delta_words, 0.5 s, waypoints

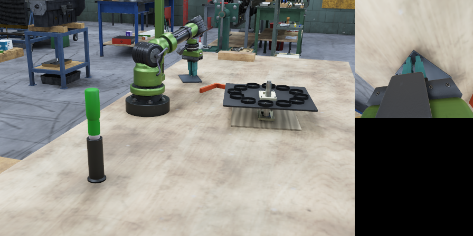R 86 486 2082, 6 99 8, 82 0 -57, 11. Camera 504, 0 33 94, 100 -1 0

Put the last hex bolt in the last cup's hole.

R right 1 up 4 tipaway 0 close 11
